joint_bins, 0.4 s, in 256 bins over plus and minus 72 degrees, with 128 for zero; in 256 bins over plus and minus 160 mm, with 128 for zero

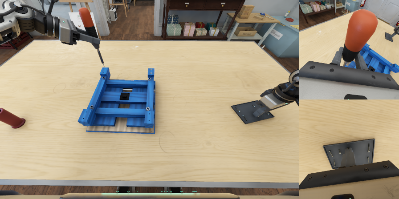R joints 21 75 -30 93 -104 82 172, 379 -475 17, 0 0 -100, -31 95 0, 0. L joints 85 54 -83 72 -45 51 -59, 610 226 233, 43 -75 -50, -86 -50 1, 36. Torso joints 351. Base. Head 0 52. Camera 115 0 456, 61 0 -79, 0 -100 0

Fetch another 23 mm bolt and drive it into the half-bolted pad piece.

128 128 128 128 128 128 128 35 128 128 128 128 128 128 128 61 128 128 128 128 128 128
